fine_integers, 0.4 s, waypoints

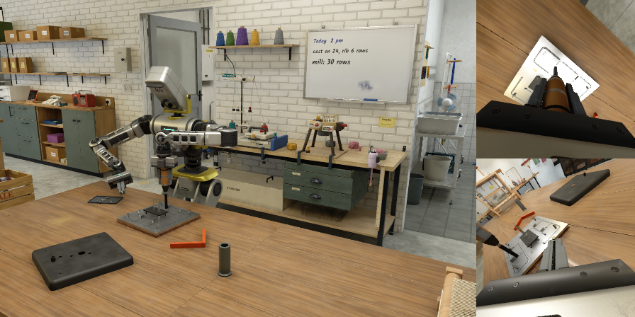R 452 7 92, 56 76 -32, 72 -64 -26, 3. L 365 202 151, 0 0 -100, -36 93 0, 36. Base. Camera 1593 1381 666, -82 -52 -24, -54 84 0
45188,651,9200,-20139,-6803,-12500,277,36539,20191,15081,5806,-30843,-51,3563,0,0,0

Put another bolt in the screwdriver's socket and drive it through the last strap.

45534,2763,9725,-17651,-9387,-13338,45,36535,20161,14797,5737,-30884,23,0,-4,-4,-2
